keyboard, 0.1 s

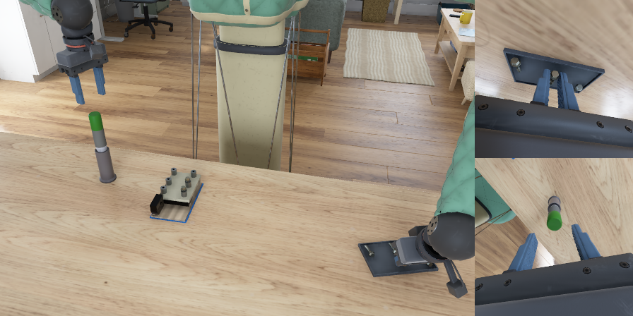R -372 456 977, 0 100 0, -56 0 -83, 56. L 363 694 640, -6 86 51, -99 -1 -12, 14. Base. Camera 721, 0 55 83, 100 0 0

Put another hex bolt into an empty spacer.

L> a10 r9 w6 k2 x5
